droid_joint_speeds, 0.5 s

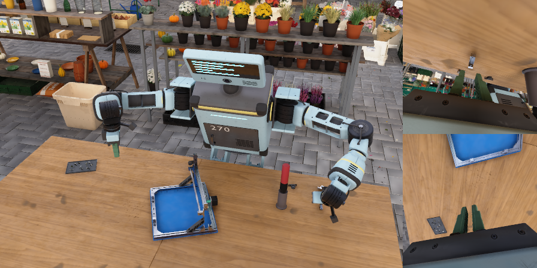R joints 129 64 -76 96 -84 111 -81, 495 -402 262, -2 0 -100, 90 43 -2, 11. L joints 127 72 -120 96 115 -105 -148, 324 448 56, -71 -13 -69, 18 -98 -1, 24. Torso joints 356. Base. Camera 1694 328 1190, -81 -24 -53, -28 96 -2

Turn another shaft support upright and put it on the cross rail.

[0.00, 0.00, 0.00, 0.00, 0.00, 0.00, 0.00, 0.90, -0.05, -0.02, 0.00, -0.08, 0.02, 0.03, -0.05, 0.78, 0.000, 0.000, 0.000, 0.000]
